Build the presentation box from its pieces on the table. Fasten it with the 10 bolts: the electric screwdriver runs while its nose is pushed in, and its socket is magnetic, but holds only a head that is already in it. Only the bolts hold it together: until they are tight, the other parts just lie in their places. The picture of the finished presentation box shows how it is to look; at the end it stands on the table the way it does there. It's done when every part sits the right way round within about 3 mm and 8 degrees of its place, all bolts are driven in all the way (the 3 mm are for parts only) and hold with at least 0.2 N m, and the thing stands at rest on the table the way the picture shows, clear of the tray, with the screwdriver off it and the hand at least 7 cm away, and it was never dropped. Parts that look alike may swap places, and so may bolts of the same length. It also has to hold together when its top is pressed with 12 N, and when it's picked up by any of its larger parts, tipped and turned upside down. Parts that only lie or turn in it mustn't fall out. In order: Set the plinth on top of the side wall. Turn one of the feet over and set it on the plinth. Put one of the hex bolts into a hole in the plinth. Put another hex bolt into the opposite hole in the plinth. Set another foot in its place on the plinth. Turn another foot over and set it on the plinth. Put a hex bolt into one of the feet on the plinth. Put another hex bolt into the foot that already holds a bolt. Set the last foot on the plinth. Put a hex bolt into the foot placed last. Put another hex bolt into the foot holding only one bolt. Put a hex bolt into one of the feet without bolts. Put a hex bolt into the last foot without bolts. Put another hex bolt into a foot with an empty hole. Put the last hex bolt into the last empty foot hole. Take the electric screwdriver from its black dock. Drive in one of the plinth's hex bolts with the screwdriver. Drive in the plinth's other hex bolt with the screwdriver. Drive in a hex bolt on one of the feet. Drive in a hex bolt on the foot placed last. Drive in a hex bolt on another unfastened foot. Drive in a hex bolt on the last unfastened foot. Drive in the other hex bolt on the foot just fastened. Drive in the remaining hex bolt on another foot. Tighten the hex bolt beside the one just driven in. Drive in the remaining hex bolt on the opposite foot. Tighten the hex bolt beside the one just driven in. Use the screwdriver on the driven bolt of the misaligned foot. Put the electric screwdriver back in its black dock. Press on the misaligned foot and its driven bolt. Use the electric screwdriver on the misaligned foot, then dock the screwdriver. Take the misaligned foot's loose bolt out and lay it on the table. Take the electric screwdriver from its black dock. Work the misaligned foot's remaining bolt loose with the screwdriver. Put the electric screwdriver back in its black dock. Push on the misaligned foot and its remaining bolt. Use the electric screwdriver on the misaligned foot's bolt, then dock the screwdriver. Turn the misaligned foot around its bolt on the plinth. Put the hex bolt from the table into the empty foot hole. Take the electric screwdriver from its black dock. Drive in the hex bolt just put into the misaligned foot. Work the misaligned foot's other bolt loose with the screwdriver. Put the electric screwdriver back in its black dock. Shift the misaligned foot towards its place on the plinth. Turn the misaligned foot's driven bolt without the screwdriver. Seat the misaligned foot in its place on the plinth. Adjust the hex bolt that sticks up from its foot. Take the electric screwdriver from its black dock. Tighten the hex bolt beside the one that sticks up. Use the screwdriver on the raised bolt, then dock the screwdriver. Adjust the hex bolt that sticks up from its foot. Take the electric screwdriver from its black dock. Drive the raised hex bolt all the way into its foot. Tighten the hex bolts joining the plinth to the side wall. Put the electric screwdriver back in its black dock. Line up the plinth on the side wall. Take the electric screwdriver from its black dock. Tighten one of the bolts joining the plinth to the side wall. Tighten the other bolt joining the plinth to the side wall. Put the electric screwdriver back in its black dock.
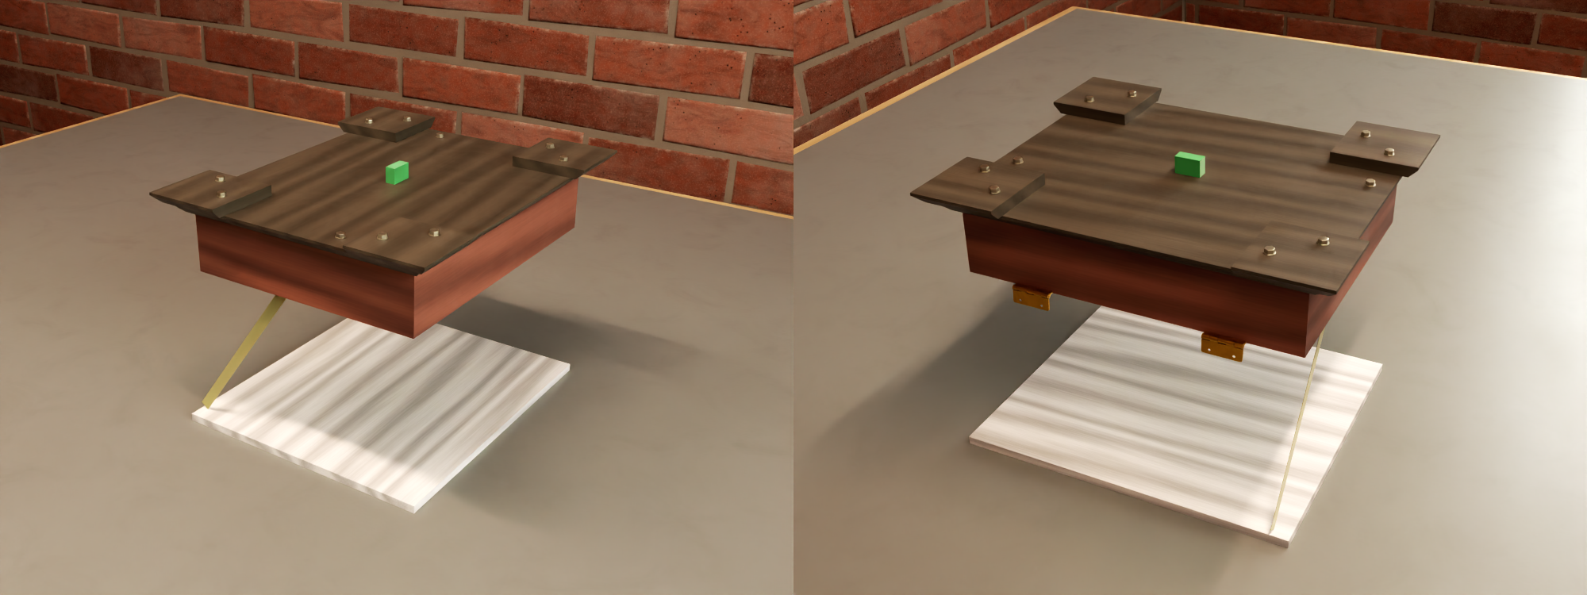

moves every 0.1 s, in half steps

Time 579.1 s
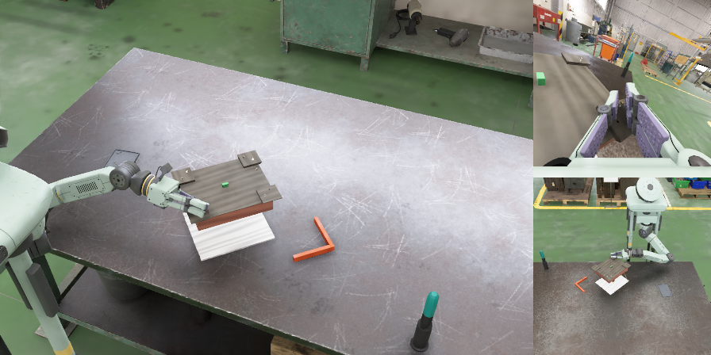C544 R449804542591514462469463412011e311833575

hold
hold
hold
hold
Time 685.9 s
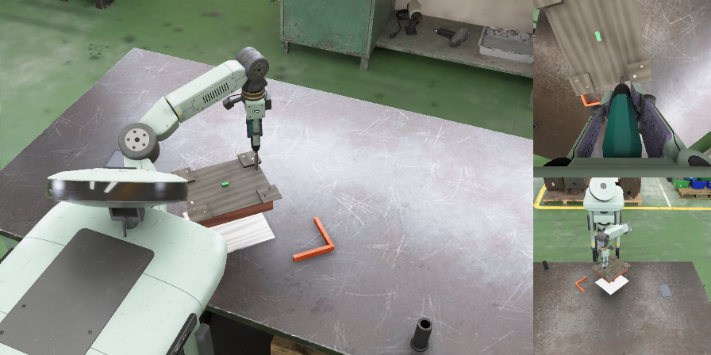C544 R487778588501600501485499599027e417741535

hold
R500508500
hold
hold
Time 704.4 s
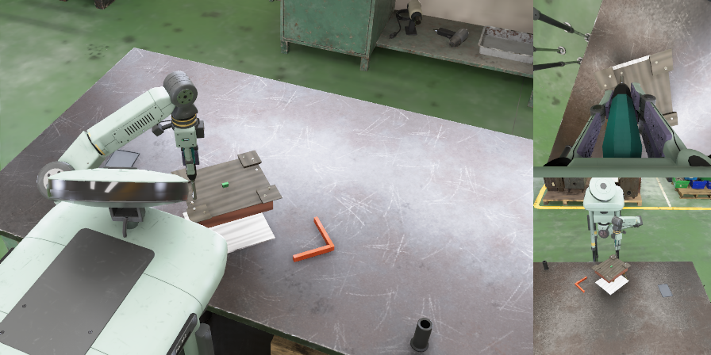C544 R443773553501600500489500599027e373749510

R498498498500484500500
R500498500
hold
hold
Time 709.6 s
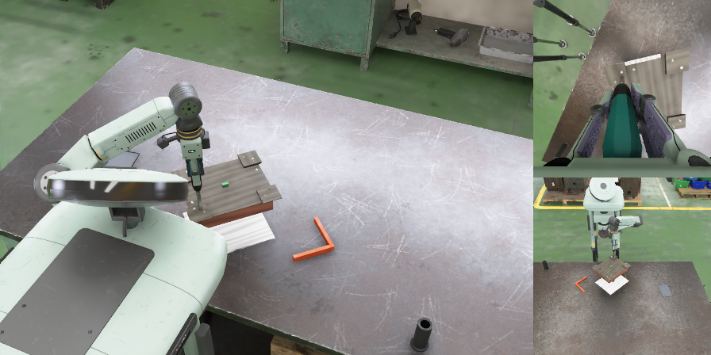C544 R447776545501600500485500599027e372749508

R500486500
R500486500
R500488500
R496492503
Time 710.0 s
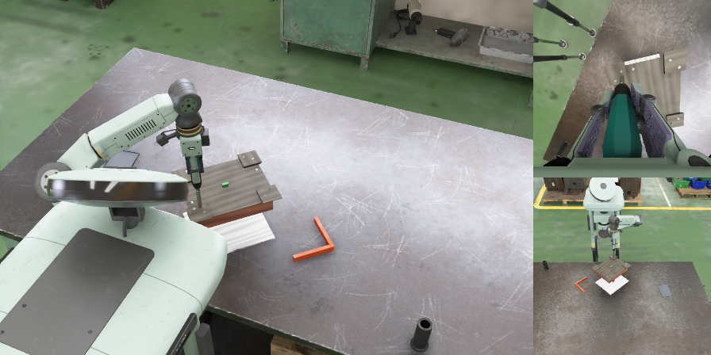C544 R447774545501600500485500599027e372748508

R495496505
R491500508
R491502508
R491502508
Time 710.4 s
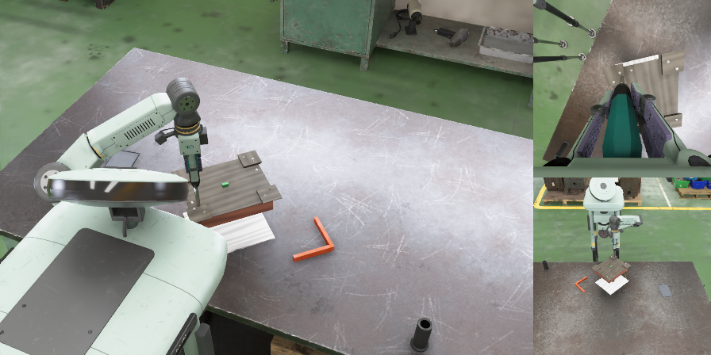C544 R446774546501600500485500599027e372748508

R491500508
R491500510
R493500509
R493502507
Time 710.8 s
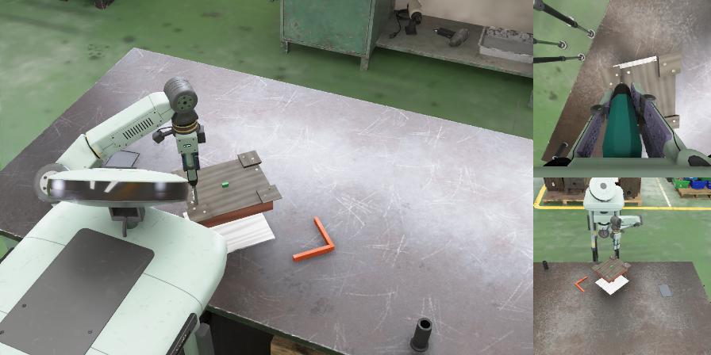C544 R444774548501600500485501599027e372749508

R493502507
R491500508
R491500508
R491500508
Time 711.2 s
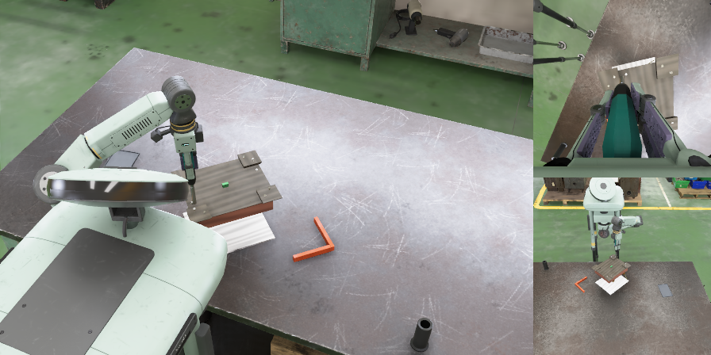C544 R443775550501600500485501599027e371750508

R491500510
R491500508
R493502507e498494490
R495502505
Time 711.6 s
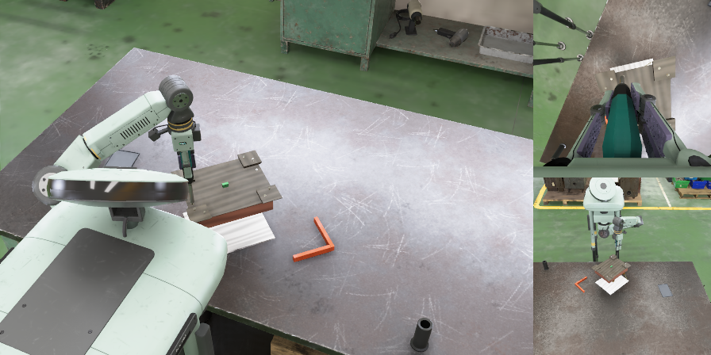C544 R441775552501600500485500599027e371750507

R497502505
R498504502
R498506500
R500504500
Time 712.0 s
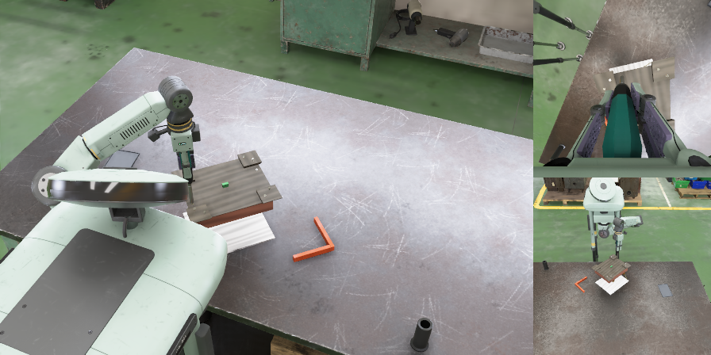C544 R441776552501600500485500599027e370750507

R500504500
R500506500
R500508500
R500508500
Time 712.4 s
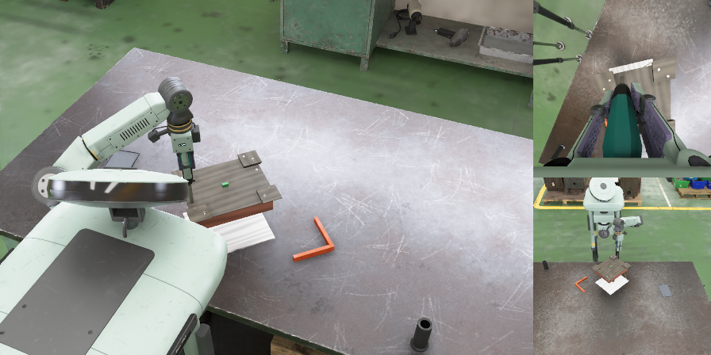C544 R441777552501600500485500599027e370751506

hold
R500506500
hold
hold
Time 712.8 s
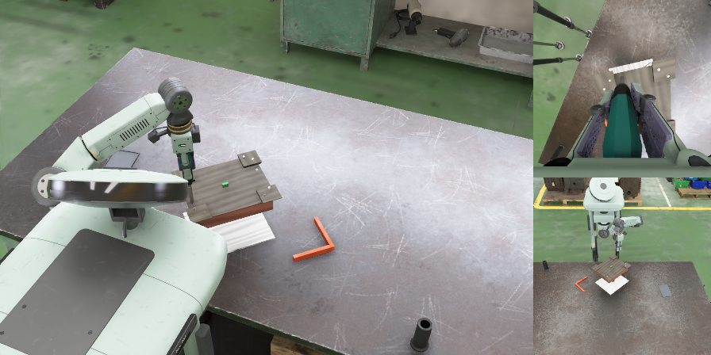C544 R441777552502600500485500599027e370751506

hold
hold
hold
R500506500
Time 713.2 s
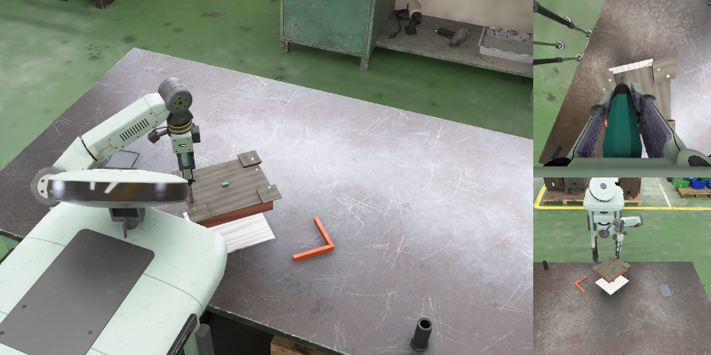C544 R441777552502600500485500599027e370751506

hold
hold
hold
hold
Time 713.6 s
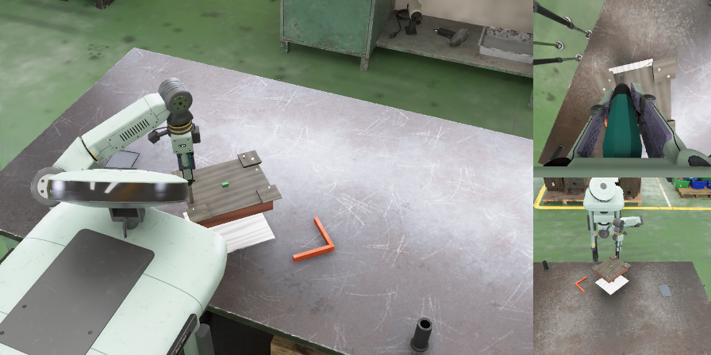C544 R441777552501600500485500599027e370751506

R500506500
hold
hold
hold
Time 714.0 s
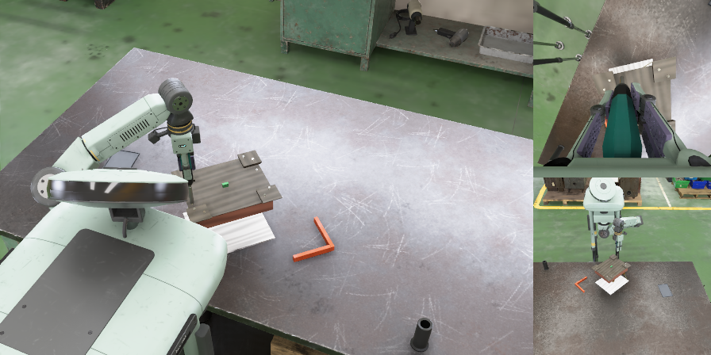C544 R441778552501600500485500599027e370751506

hold
hold
R500506500
hold
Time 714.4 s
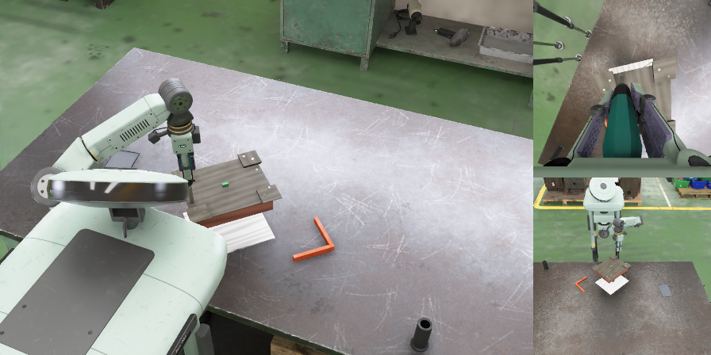C544 R441778552501600500485500599027e370751506

hold
hold
hold
R500506500
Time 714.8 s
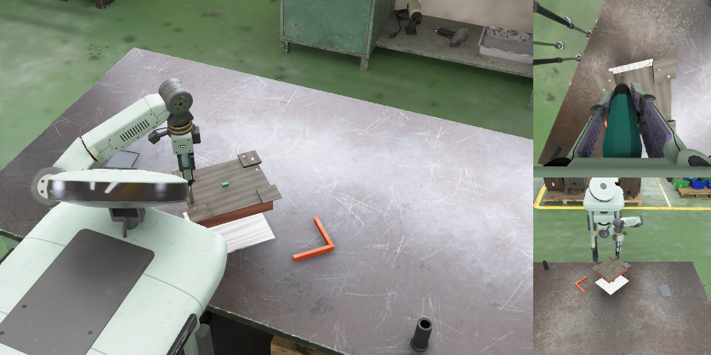C544 R441778552501600500485500599027e370751506

hold
hold
R500504502
R500500502
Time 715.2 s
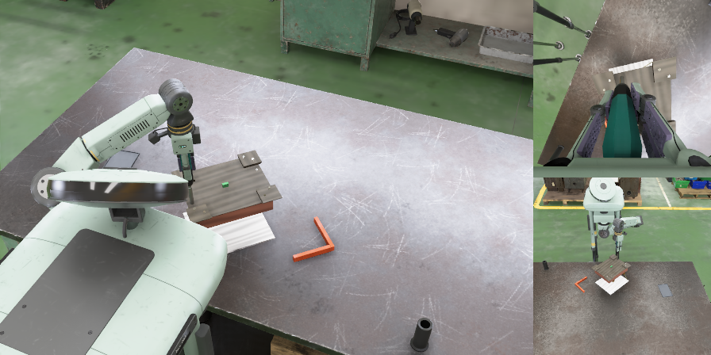C544 R441778552501600500485500599027e370751506

R500496500
hold
hold
hold
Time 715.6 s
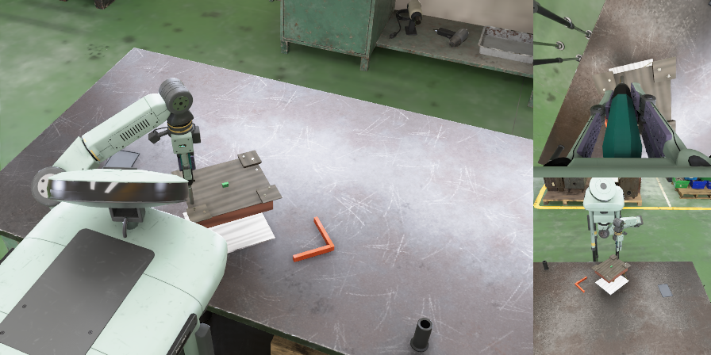C544 R441778552501600500485500599027e370751506

R500498500500500500500
hold
R500506500
R500516500
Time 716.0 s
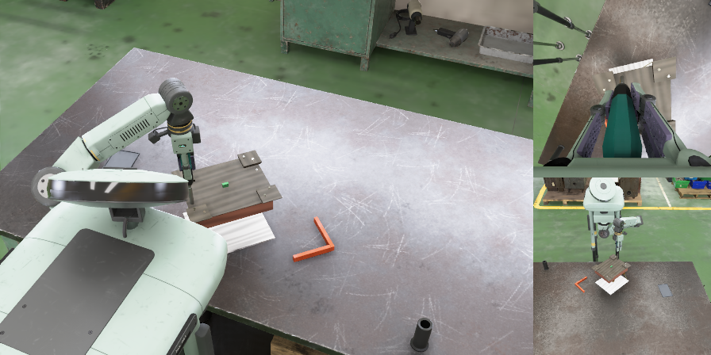C544 R441778552501600500485500599027e370751506

R500516500
hold
hold
hold
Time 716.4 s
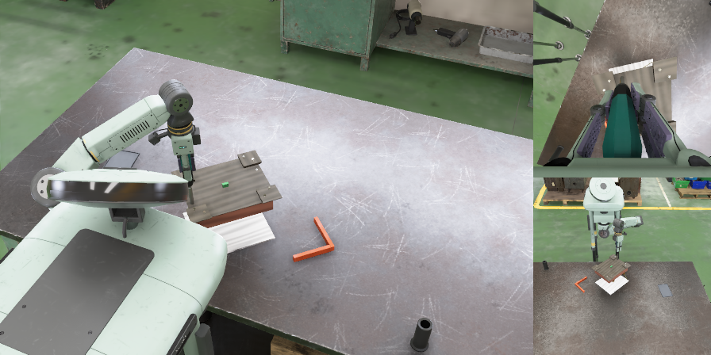C544 R441779552501600500485500599027e370751506

hold
hold
hold
hold
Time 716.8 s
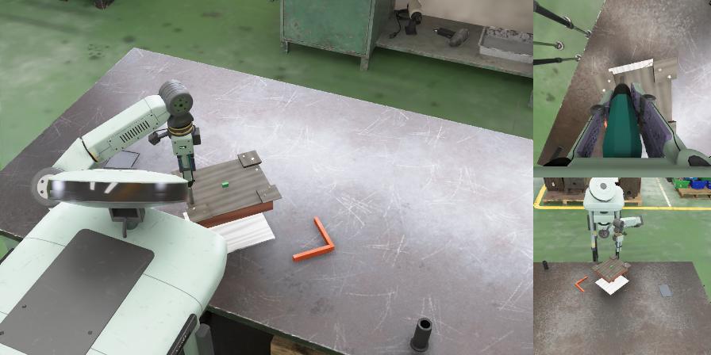C544 R441779552501600500485500599027e370751506

R500506500
R500502500
R500496500
R500492500
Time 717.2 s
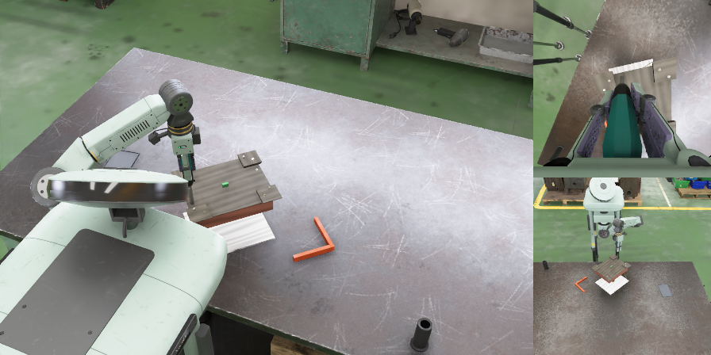C544 R441778552501600500485500599027e370751506

hold
R500498500
hold
hold
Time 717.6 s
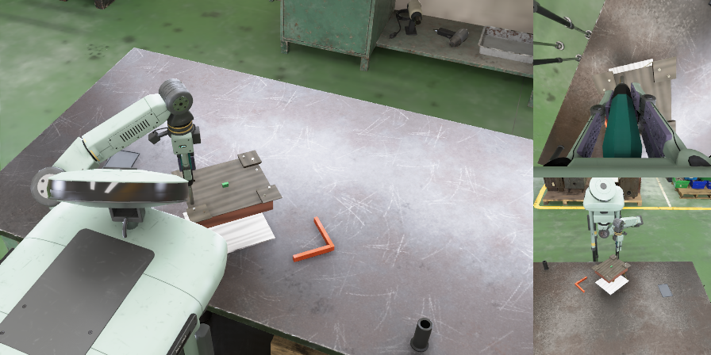C544 R441778552501600500485500599027e370751506

hold
hold
hold
R500504500
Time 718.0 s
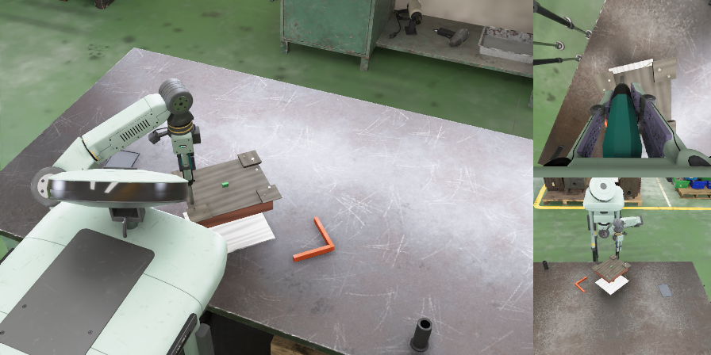C544 R441778552501600500485500599027e370751506

R500514500e497496492
R500510500
R500494500e501504504
R500490500
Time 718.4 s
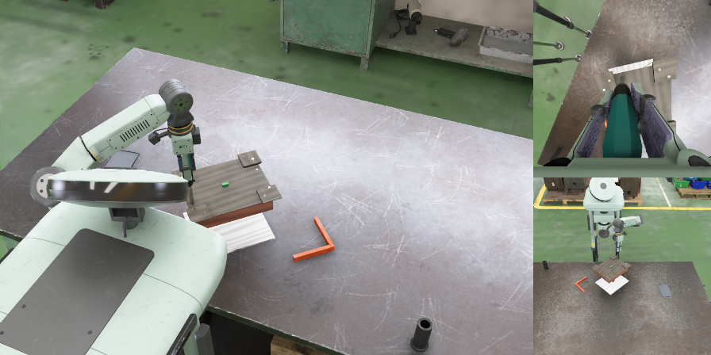C544 R441778552501600500485500599027e370750506

R500498500
hold
hold
R500498500
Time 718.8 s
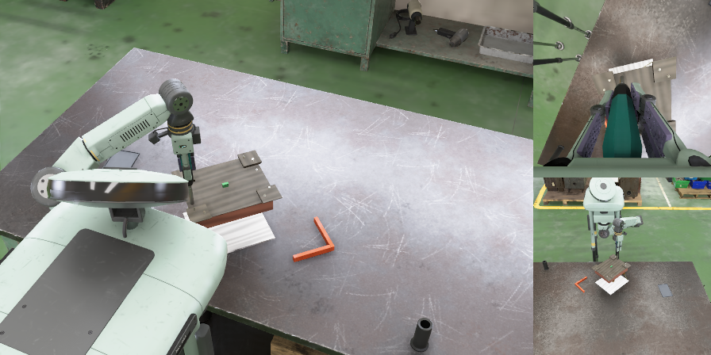C544 R441778552501600500485500599027e370751506

hold
hold
hold
hold
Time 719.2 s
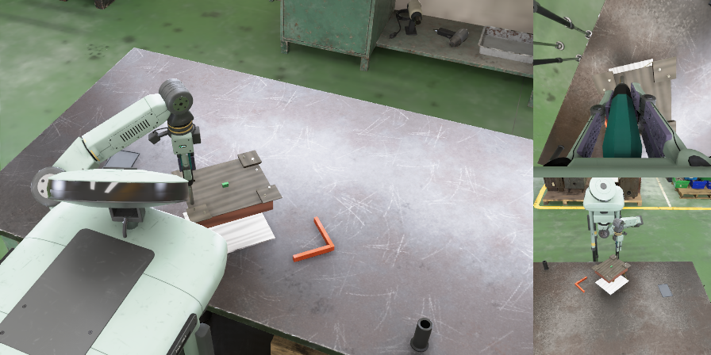C544 R441778552501600500485500599027e370751506

R500498500500518500500e500498498
R500498500500560500500e499502504
R500498500500596500500e499508508
R500498498500614500500e500512510
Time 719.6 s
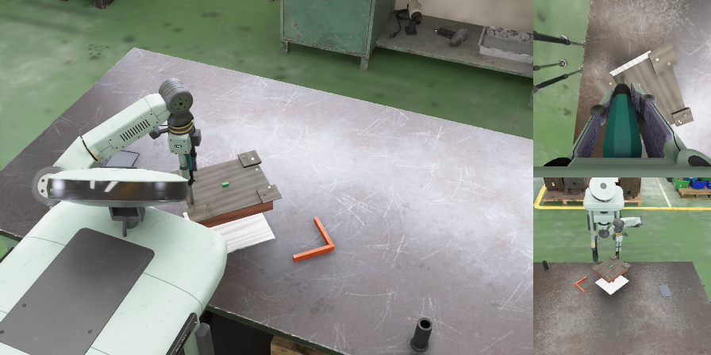C544 R441778552501600500522500598027e370751507

R500498498500616500500e501508506
R500498498500614500500e500500500
R498498500498616500500e502496500
R498498500498616500500e503500504
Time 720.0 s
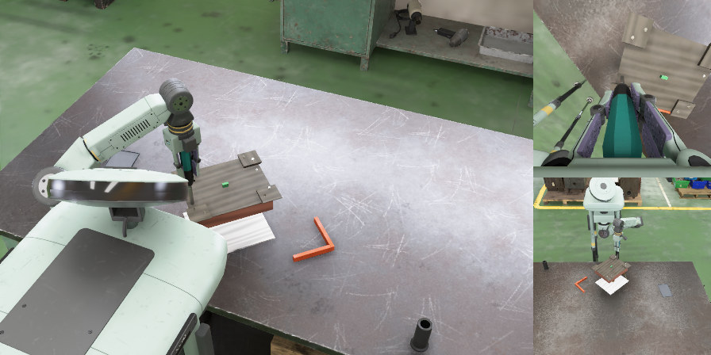C544 R441778552501600499586499551027e370752508

R500498500498616500500e501502504
R500498498500616500500e502498500
R500498498500616500500e502496500
R498498498500614500500e501500504
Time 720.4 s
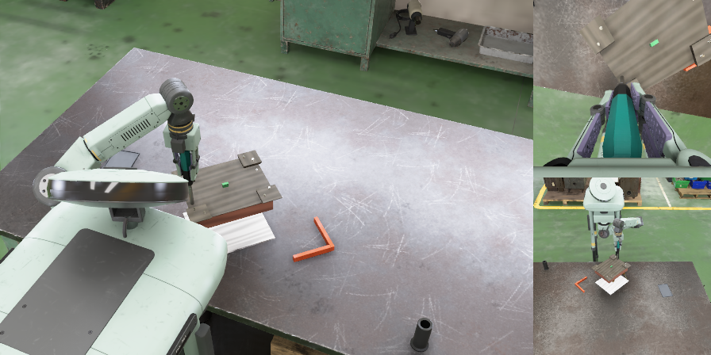C544 R441778552501600499596499472027e370752508

R498498500498616500500e501502506
R500498500498614500500e504496501
R500498500498616500500e504494499
R500498498500616502500e502498502
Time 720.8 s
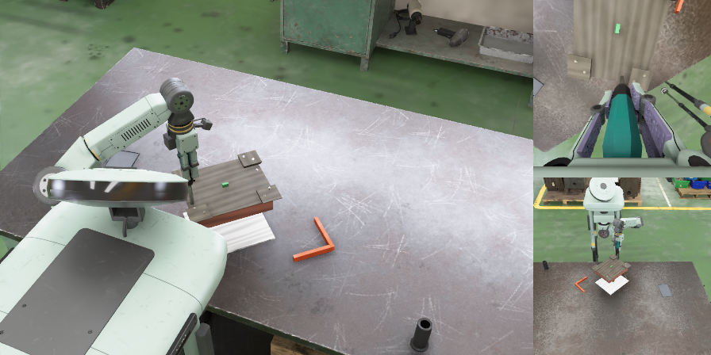C544 R441778552500600499545499411027e370752508

R500498498500616500500e501502504
R500498500498616500500e502496500
R500498500498600500500e503490493
R500498498500556502500
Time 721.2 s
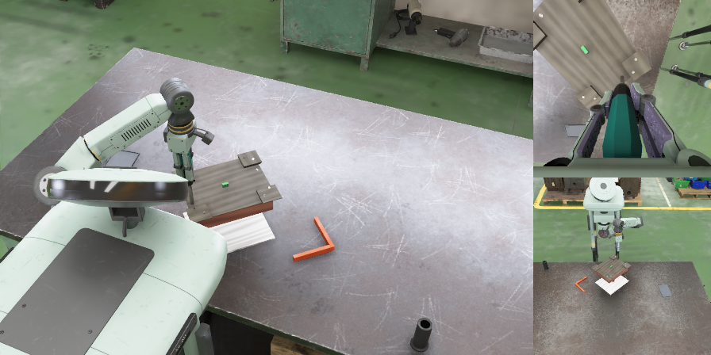C544 R441778552500600500468500405027e370752508

hold
R498498500498502500500
hold
hold
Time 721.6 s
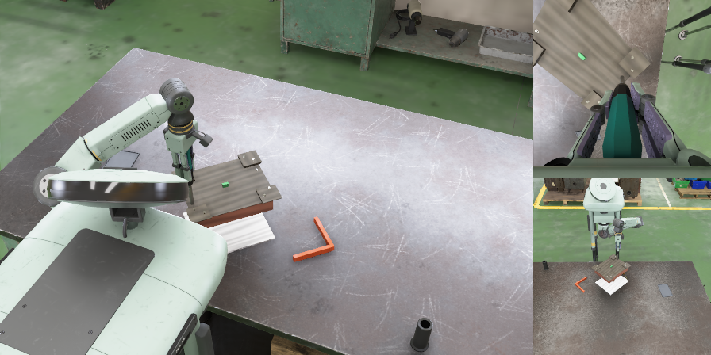C544 R441778552500600500460500408027e370752508

hold
R500500498
hold
hold
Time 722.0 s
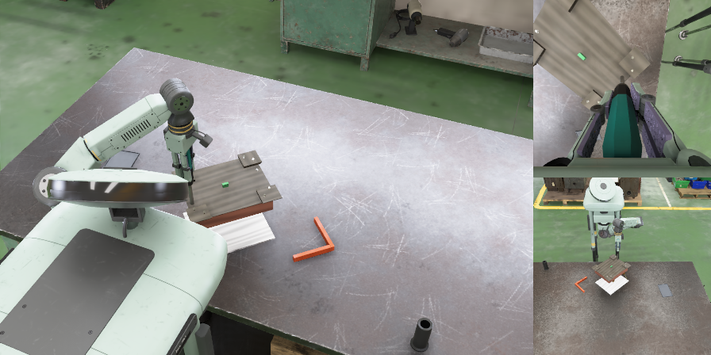C544 R441778552500600500460500408027e370752508

R500502500498506502500
R500502500498542502500e500500502
R500502500498582500500e500502502
R498502500500604500500e498500500
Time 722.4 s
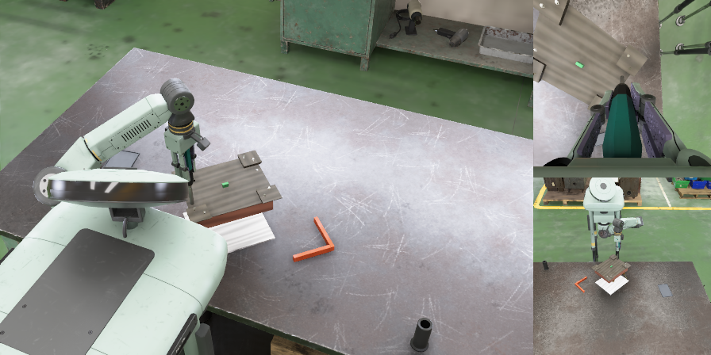C544 R441778552500600500436500423027e370752508

R500502500500608502500e499496496
R500502500500608502500e499492494
R500502500500608502500e500504502
R500502500500606500500e498504502
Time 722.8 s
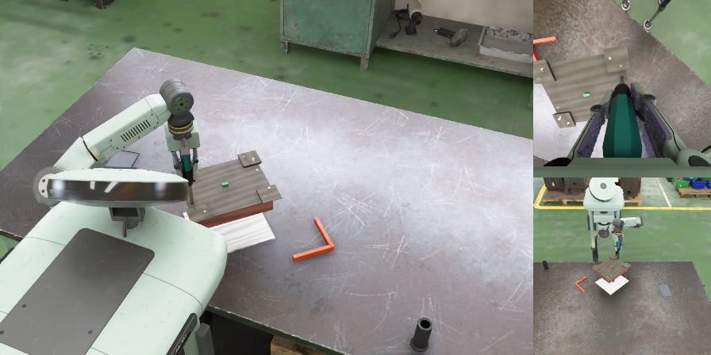C544 R441778552501600501401501488027e370752508

R500502500500610500500e500500500
R500500500500608502500e501506504
R500500500500600502500e501526520
R500500500500564500500
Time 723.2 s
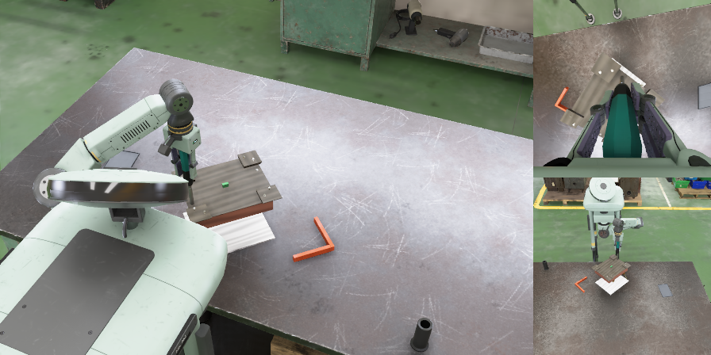C544 R441778552501600501415500553027e370755510

R500498500
R500498500500506500500
hold
hold
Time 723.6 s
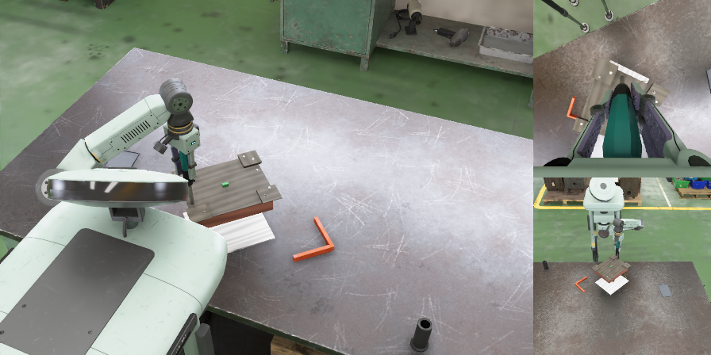C544 R441778552501600500428501569027e370757511

hold
hold
R500496498
R500492498
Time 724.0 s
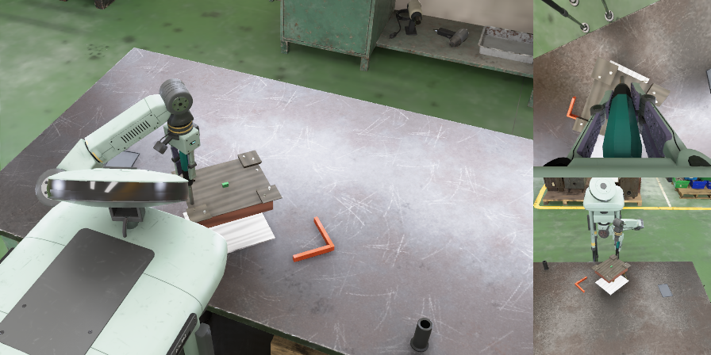C544 R441778552501600500428501569027e370757511

R500490500
R500488500
hold
hold
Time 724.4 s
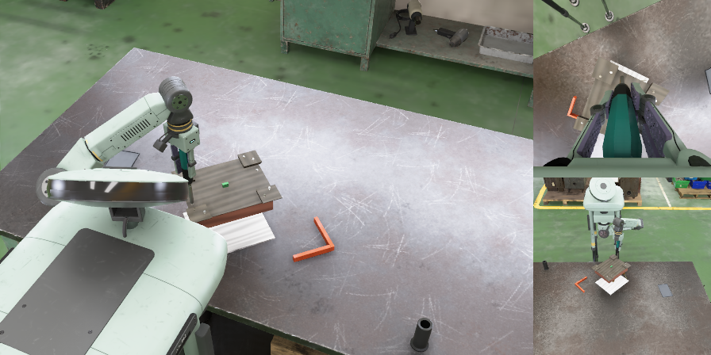C544 R441777552501600500428501569027e370756511

hold
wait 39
R500496500
R500490500
R500482500500492500500
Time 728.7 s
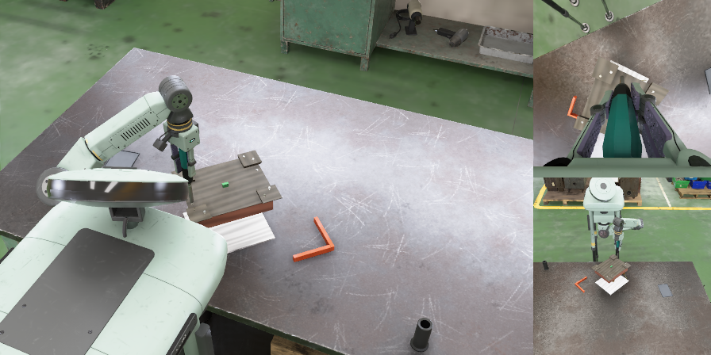C544 R441776552501600500427501569027e371756511

R500478502500474500500
R499478504500452500500e506460477
R499486504500426500500e505468481
R499492506500404500500e505484493
